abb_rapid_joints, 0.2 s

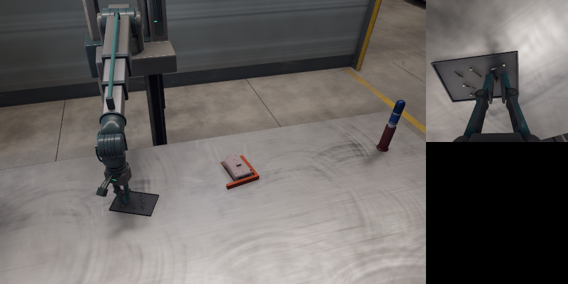R joints 7 78 123 120 0 -78 -157, 733 -80 28, 0 1 -100, -50 -87 0, 12. Torso joints 670. Base. Camera 1572 5 888, -76 21 -62, 26 97 1
MoveAbsJ [6.7,78.1,123.2,120.0,0.2,-78.1,-156.7], vmax, fine, tool0;
g_MoveTo 11.7;
Set_torso [670.0];
Set_base [0.0,0.0,0.0];

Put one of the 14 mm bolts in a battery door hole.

MoveAbsJ [6.6,78.0,123.1,119.9,0.2,-78.0,-155.5], vmax, fine, tool0;
Set_base [0.0,0.2,0.0];
